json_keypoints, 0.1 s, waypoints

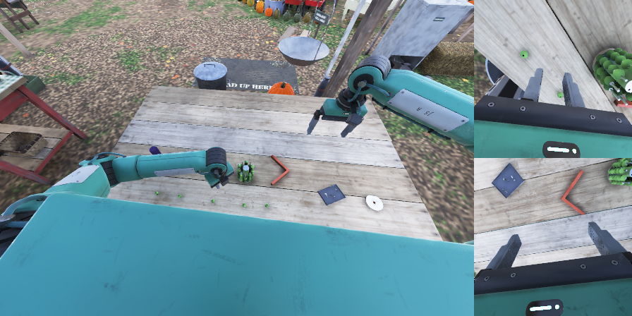R 539 -266 358, 0 1 -100, 0 100 1, 110. L 393 112 118, 0 0 -100, 69 -73 1, 33. Base. Camera 124 8 790, 52 7 -85, 12 -99 0
{"right": {"points": [539.4, -266.8, 478.0, 539.2, -330.9, 357.5, 538.8, -200.9, 358.4]}, "left": {"points": [392.7, 112.4, 237.6, 411.4, 92.6, 117.7, 375.0, 131.0, 117.4]}, "base": [0.0, 0.0, 0.000]}

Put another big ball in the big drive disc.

{"right": {"points": [539.7, -266.6, 476.8, 539.7, -330.9, 356.5, 539.1, -200.9, 357.2]}, "left": {"points": [352.6, 152.8, 204.1, 374.9, 136.7, 84.1, 329.6, 168.6, 84.2]}}
